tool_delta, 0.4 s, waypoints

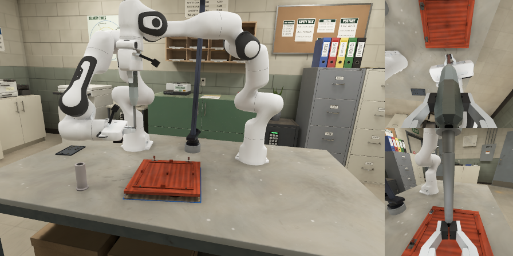R -244 254 907, 99 0 14, 14 0 -99, 2. L -236 45 910, 0 100 -1, -4 -1 -100, 34. Camera 494, 1 25 97, 100 -3 0

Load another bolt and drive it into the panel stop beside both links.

R500500500500500500512 L500500499500499500466
